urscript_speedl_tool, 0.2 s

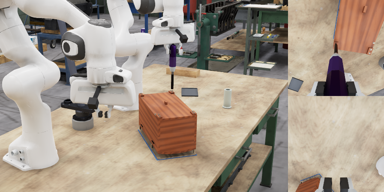R -129 457 1205, 0 100 0, -98 0 20, 11. L 124 388 1791, 0 100 -2, -91 0 -41, 29. Camera 757, 0 32 95, 100 1 0

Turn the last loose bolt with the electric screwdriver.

speedl(in_tool([0.000, 0.000, 0.000, 0.00, 0.00, 0.00]), a=5) # right
rq_move(219) # right
speedl(in_tool([0.008, -0.002, 0.014, 0.00, 0.00, 0.00]), a=5) # left
rq_move(199) # left
